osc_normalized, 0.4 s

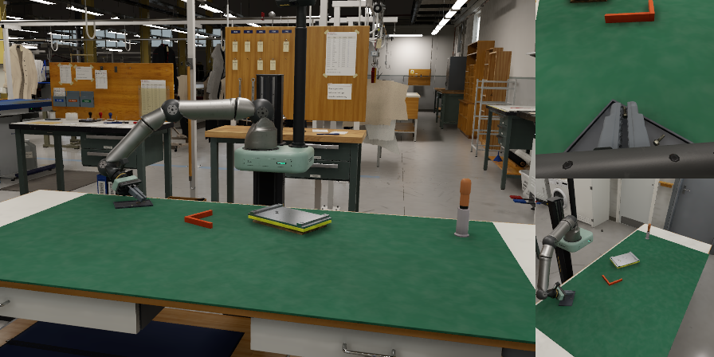R 393 -404 31, 28 83 -48, 95 -32 0, 6. Base. Camera 2299 567 532, -95 -23 -20, -23 97 1

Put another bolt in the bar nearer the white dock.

[0.071, 0.224, 0.285, -0.141, 0.078, -0.005, 1.00, 0.000, 0.000, 0.000]
